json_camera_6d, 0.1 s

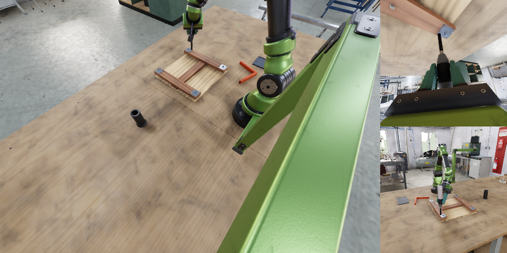R 10 -539 721, -4 -25 97, -100 4 -3, 32. Camera 527, 0 -47 -88
{"arm": {"position": [0.010, -0.539, 0.721], "rotation": [0.034, 0.967, 0.252, -0.999, 0.041, -0.026], "gripper": 0.032}}

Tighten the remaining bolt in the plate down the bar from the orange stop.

{"arm": {"position": [0.011, -0.537, 0.725], "rotation": [0.033, 0.967, 0.251, -0.999, 0.040, -0.022], "gripper": 0.022}}
